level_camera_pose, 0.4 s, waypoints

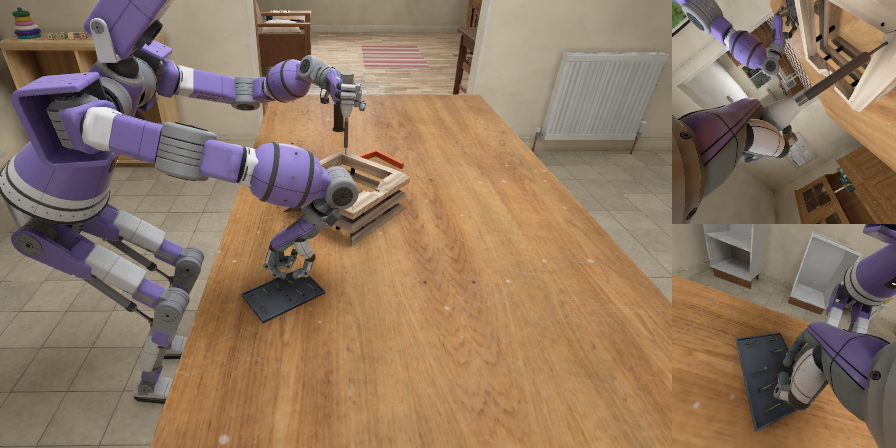R -93 611 702, 3 96 -26, -99 5 10, 3, tips 17 34 106, 18 61 108, 6 43 74, -10 40 66. L 92 364 1129, 95 6 -30, 30 -4 95, 0, tips 36 -65 102, 20 -37 69, 6 -36 68, -9 -32 64. Base. Camera 638, 0 56 83, 100 -1 0
R477653426503596474401505510003t500500500i500500500m500500500r500500500 L523591532595506470530496595000t500500500i500500500m500500500r500500500 B500500500

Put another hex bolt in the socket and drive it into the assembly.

Rt500501500i500500499r500501499 L523592532595506470530496595000t498494496i501492488m500490489r500489487
